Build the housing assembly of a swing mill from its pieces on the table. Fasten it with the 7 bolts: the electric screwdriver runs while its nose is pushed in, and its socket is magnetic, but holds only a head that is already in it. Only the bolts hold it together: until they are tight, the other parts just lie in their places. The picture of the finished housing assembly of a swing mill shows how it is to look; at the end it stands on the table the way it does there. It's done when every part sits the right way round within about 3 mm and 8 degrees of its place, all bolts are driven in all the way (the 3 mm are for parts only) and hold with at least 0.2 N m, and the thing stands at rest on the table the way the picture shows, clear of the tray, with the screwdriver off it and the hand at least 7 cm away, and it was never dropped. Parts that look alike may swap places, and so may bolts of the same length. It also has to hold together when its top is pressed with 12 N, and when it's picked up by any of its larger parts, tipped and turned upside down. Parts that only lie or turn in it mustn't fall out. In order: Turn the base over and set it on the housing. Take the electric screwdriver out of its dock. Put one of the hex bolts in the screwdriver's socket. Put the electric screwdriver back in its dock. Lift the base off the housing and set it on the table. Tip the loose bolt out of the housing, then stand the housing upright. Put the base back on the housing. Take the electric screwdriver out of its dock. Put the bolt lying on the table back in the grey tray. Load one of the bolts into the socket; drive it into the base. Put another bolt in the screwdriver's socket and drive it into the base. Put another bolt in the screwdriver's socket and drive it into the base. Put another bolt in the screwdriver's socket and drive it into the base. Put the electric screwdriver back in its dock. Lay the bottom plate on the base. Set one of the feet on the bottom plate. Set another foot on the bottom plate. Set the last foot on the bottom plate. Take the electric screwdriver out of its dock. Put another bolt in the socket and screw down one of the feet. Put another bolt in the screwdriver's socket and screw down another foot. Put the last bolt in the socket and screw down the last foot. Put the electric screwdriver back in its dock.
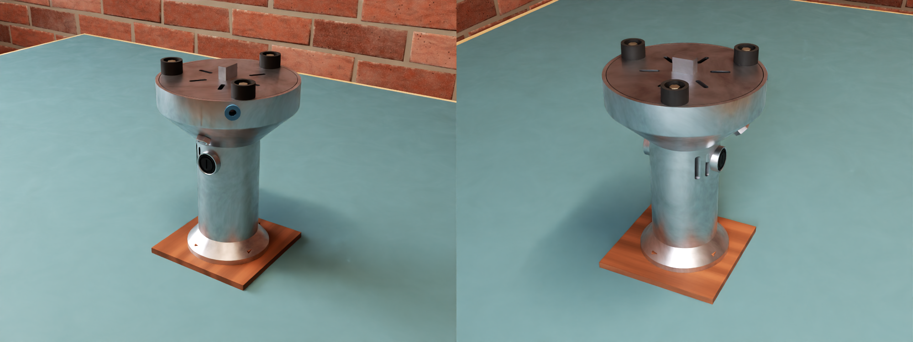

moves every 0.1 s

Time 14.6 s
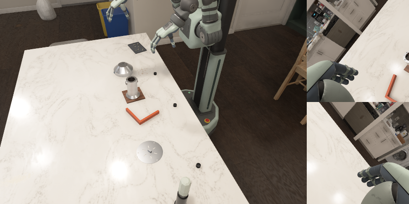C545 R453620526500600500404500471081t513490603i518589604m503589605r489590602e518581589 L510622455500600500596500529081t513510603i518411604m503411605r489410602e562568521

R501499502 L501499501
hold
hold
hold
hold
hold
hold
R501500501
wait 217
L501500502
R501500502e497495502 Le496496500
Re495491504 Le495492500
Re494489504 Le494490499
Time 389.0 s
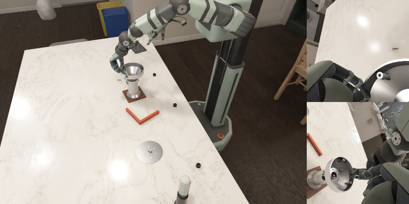C545 R502639502482598510423493437061t513489603i513589604m505537563r492534555e520552562 L454672484515597482588479457000t516463603i518453605m503461605r491465600e529582475

Li498519490
Li497517492m501510495
Li497515492m502509495
Li497515493m502508496
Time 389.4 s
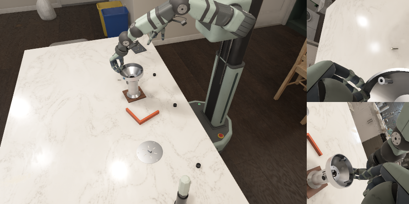C545 R502639502482598510423493437061t513489603i513589604m505537563r492534555e520552562 L454672484515597482588479457000t514463603i518453605m501459606r490464600e529582475

Li497516492m502508495
Li499520490m502507496
Li499522489
Li497518492
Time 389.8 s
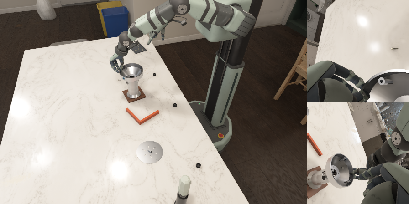C545 R502639502482598510423493437061t513489603i513589604m505537563r492534555e520552562 L454672484515597482588479457000t514463603i519454605m501458606r490464600e529582475

Li497517492m503508496
hold
hold
L501497501i497517492m502512493
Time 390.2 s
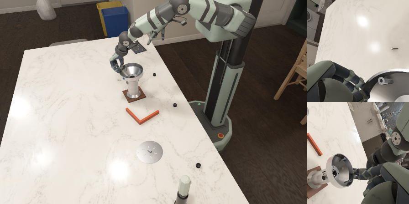C545 R502639502482598510423493437061t513489603i513589604m505537563r492534555e520552562 L454672484515597482588479457000t514463603i519453605m503457607r490464601e529582475

L502496501m501514492
Lm502513493
Li498519491m502509495
Li498519490m502509495
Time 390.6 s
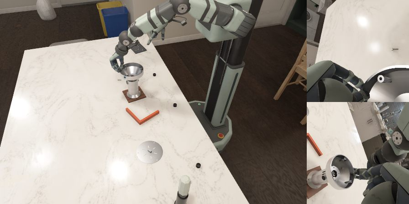C545 R502639502482598510423493437061t513489603i513589604m505537563r492534555e520552562 L454671484515597482588479457000t514463603i518453605m501459606r491464600e529582475

Lm502507496
Lm502509495
Li498517492m501515491
Lm502512493
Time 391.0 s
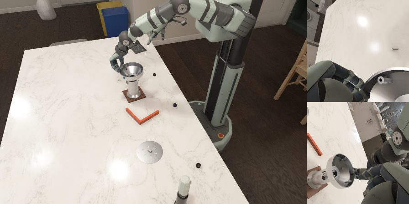C545 R502639502482598510423493437061t513489603i513589604m505537563r492534555e520552562 L454672484515597482588479457000t514463603i517454605m503458606r490464600e529582475

Lm501513493
Li499521489m502508496
Li500523488m502505498
Li500522488m501509495
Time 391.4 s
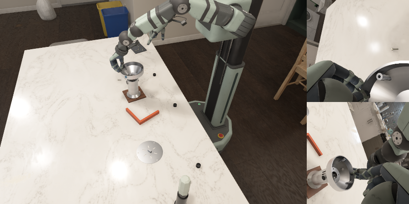C545 R502639502482598510423493437061t513489603i513589604m505537563r492534555e520552562 L454672484515597482588479457000t515463603i518454605m504458607r491465600e529582475

Li498519491m501512493
Li498517492m501514492
Lm501513491
Li498518491m501511494
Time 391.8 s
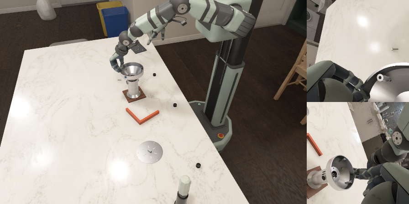C545 R502639502482598510423493437061t513489603i513589604m505537563r492534555e520552562 L454672484515597482588479457000t514463603i517453605m503460606r491465600e529582475

Li499520490m501509495
Lm501509495
Li498518491m500515490
Lm499518487
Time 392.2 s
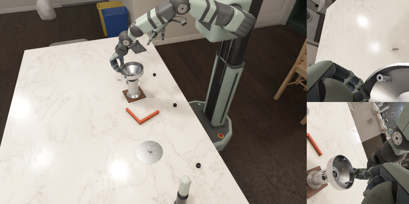C545 R502639502482598510423493437061t513489603i513589604m505537563r492534555e520552562 L454672484515597482588479457000t515464603i518454605m504459606r491465600e529582475

Lm500516490
Lm501511494
Lm501509495
Lm501508495
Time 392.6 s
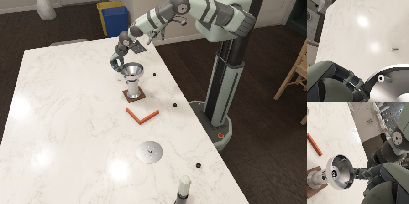C545 R502639502482598510423493437061t513489603i513589604m505537563r492534555e520552562 L454672484515597482588479457000t514464603i518454605m503459606r491465600e529582475

Lm501509495
Lm501512493
Lt499472483
hold
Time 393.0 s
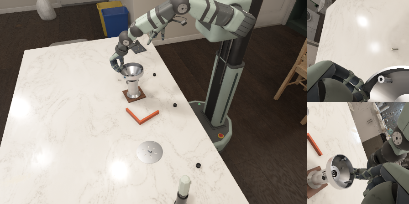C545 R502639502482598510423493437061t513489603i513589604m505537563r492534555e520552562 L454672484515597482588479457000t514464603i518454605m503459606r491465600e529582475

Lm501511494
Lm502510495
Lm501511494
Lm501511493
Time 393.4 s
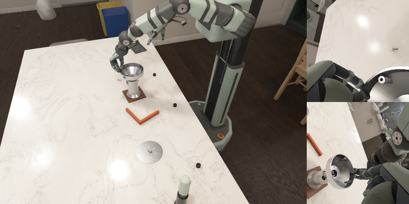C545 R502639502482598510423493437061t513489603i513589604m505537563r492534555e520552562 L454672484515597482588479457000t514464603i518454605m502459606r491465600e529582475

Lm502506497
L502499499499501502500m501511494
L502499499498502503500m501511493
L501499499498502503500m502511494
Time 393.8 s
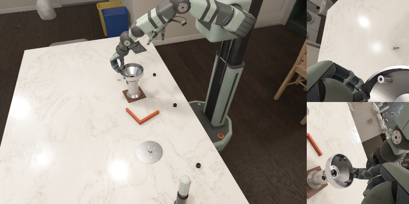C545 R502639502482598510423493437061t513489603i513589604m505537563r492534555e520552562 L454672483511597480588481456000t514464603i518454605m504459606r491465600e530581475

Lm501512493
Lm501510494
Lm502507497
Lm501510494
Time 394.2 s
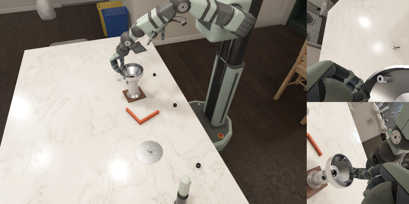C545 R502639502482598510423493437061t513489603i513589604m505537563r492534555e520552562 L454672483510597479588482455000t514464603i518454605m504458607r491465600e530581475

Lm501514491
Lm501513492
Lm501514492
Lm501510495
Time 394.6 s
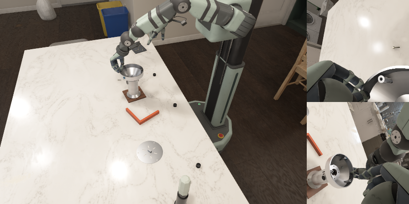C545 R502639502482598510423493437061t513489603i513589604m505537563r492534555e520552562 L454672483510597479588482455000t514464603i518454605m502459606r491465600e530581475

Lm502509496
Lm501510494
Lt499472483m499518488
Li498517492m499519487
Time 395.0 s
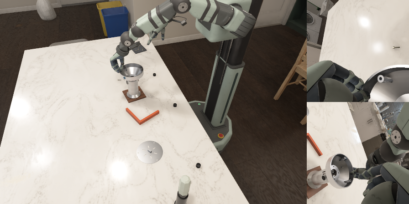C545 R502639502482598510423493437061t513489603i513589604m505537563r492534555e520552562 L454672483510597479588482455000t515464603i518454605m505458607r491465600e530581475

Lm500516490
Li498518491m501510494
Li499519490m501507496
hold
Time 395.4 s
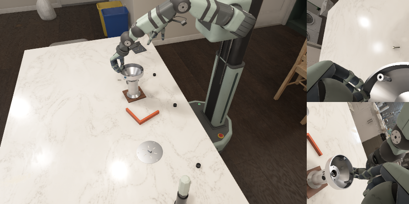C545 R502639502482598510423493437061t513489603i513589604m505537563r492534555e520552562 L454672483510597479588482455000t514464603i518454605m502460606r491465600e530581475

hold
Li499519490m502505497
hold
Lm502506497
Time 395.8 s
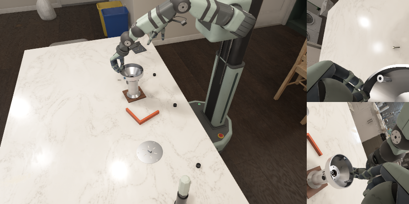C545 R502639502482598510423493437061t513489603i513589604m505537563r492534555e520552562 L454672483510597479588482455000t514464603i517454605m503458606r491465600e530581475

Lm502509495
Lm502511494
Li498518491m501513493
Lm500515491
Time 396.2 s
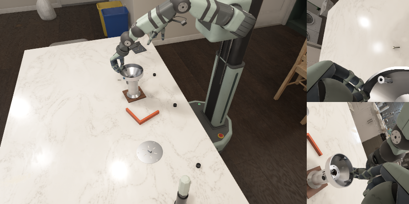C545 R502639502482598510423493437061t513489603i513589604m505537563r492534555e520552562 L454672483510597479588482455000t514464603i519454605m503459606r491465600e530581475

Lm502510494
Li497515492
Lt500471482i497514493m502509495
Lm502506497
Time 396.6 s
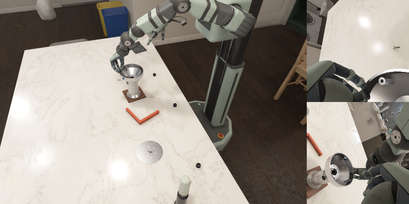C545 R502639502482598510423493437061t513489603i513589604m505537563r492534555e520552562 L454672483510597479588482455000t514464603i522455605m502459606r490464600e530581475

hold
Li495508497m502510495
Li494506497r501503498
Li494508497m502510495
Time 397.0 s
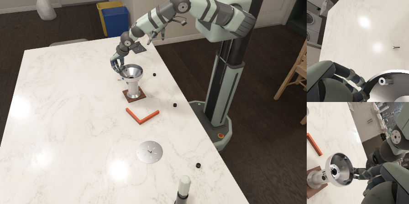C545 R502639502482598510423493437061t513489603i513589604m505537563r492534555e520552562 L454672483510597479588482455000t514463603i521453605m501458607r490463601e530581475

Lt501472483i496516492m503509495r500502499
L502498500499499501500t500474485i497521490m503508496r499500500
L502498499498498502500t500476485i498525487r500499500
L502498499498497502500i501526486m501512493r500500501
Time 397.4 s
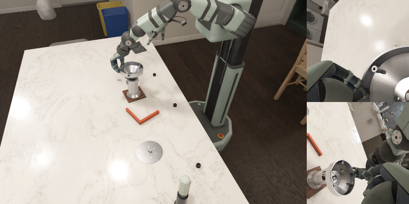C545 R502639502482598510423493437061t513489603i513589604m505537563r492534555e520552562 L454672483509597478589483457000t517460602i517451606m504461606r490464600e530580476

Lt496476485i499525487
L501497500499499500500i498522490
Lt496474484i498520490m501509494r500501499
Lr500502499
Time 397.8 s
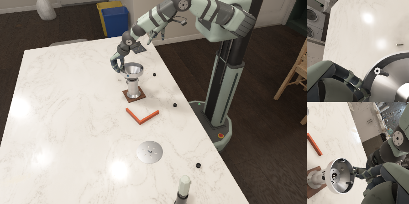C545 R502639502482598510423493437061t513489603i513589604m505537563r492534555e520552562 L454671483508597477590483459000t517462603i517452605m503462605r490465600e530579477

Li498521489m501507496
Li498522489m501503498
Li498521489m501501500
Lt495474484i497520490
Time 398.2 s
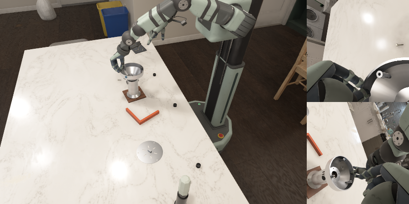C545 R502639502482598510423493437061t513489603i513589604m505537563r492534555e520552562 L454671483508597477590483459000t517462603i519453605m503459606r490467600e530579477

Lm501506496
Li497519490m502509495
Li497518491
hold
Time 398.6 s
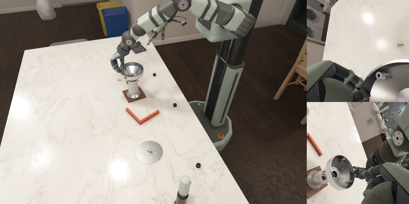C545 R502639502482598510423493437061t513489603i513589604m505537563r492534555e520552562 L454671482508597477590483459000t516462603i518453605m506459606r490466600e530579477

Li497518491m500515491
Li498520490m499516489
Li498521489m500513491
Li497520490m501508495
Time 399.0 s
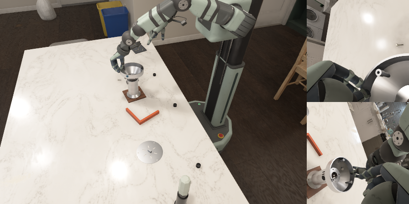C545 R502639502482598510423493437061t513489603i513589604m505537563r492534555e520552562 L454671482508597477590483459000t517463603i519453605m503462605r490467600e530579477

Li497519490m501505497
Lm501503499
Li497519491m501503499
Lm501509495
